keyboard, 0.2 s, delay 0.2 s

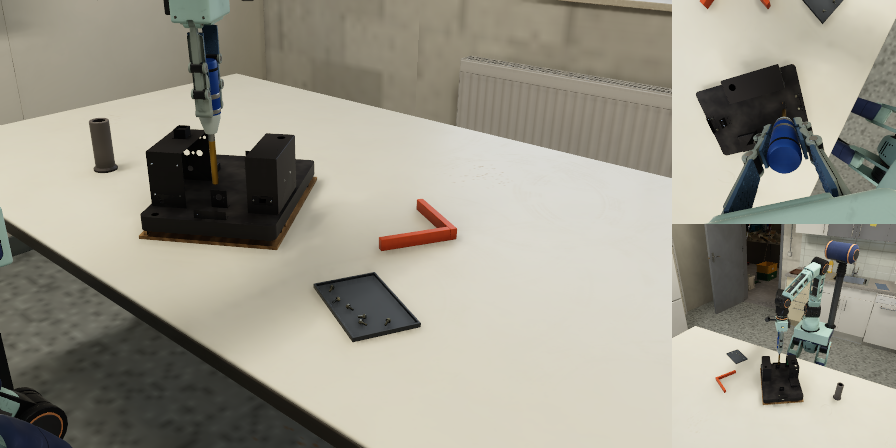R -198 292 1090, 1 100 1, -18 1 -98, 36. Base. Camera 514, 0 42 91, 100 0 0

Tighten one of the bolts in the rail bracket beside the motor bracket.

> a1 f1 s10 x36
